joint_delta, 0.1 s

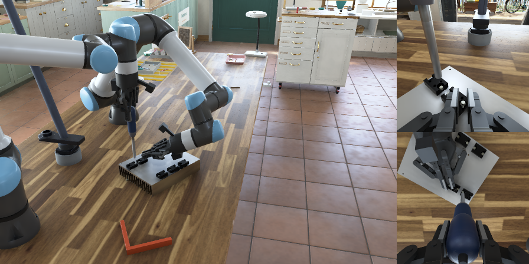R joints 39 -7 109 101 90 38, 311 -48 264, 0 -2 -100, 0 -100 2, 34. L joints 25 39 87 62 58 15, 352 -8 80, -91 -17 -37, -18 98 -1, 11. Camera 802 -1122 781, -20 87 -46, 97 22 0

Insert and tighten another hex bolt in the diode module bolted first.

R505519478495500505490 L498502493494501499500
